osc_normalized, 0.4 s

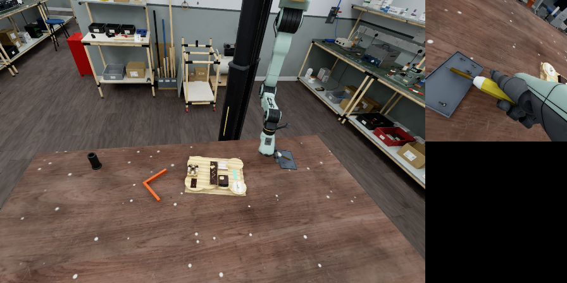R 270 -336 776, -16 36 -92, 42 -82 -40, 0, tips 80 114 95, 28 40 85, 7 38 70, -16 37 60. Base. Camera 407 -1215 1592, -37 64 -68, 82 57 9

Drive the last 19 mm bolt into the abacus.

[-0.041, -0.022, 0.022, 0.000, 0.000, 0.000, 1.00, 0.000, 0.000, 0.000, 0.000, 0.000, 0.000, 0.000, 0.000, 0.000, 0.000, 0.000, 0.000, 0.000, 0.000, 0.000]
